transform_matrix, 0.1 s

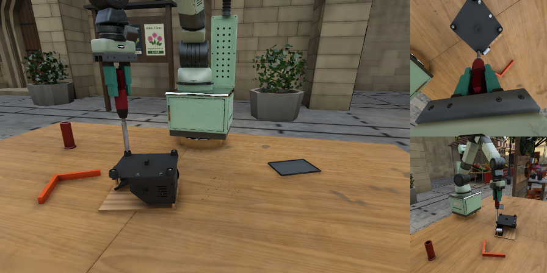R 410 -123 281, 0 0 -100, 94 -34 0, 30. Camera 934 229 353, -92 -21 -32, -22 97 0
matrix: 0.341 0.940 0.002 0.410 0.940 -0.341 0.003 -0.123 0.004 0.001 -1.000 0.281; gripper: 0.030

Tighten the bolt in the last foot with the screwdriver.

matrix: 0.341 0.940 0.005 0.411 0.940 -0.341 0.005 -0.122 0.006 0.003 -1.000 0.281; gripper: 0.000
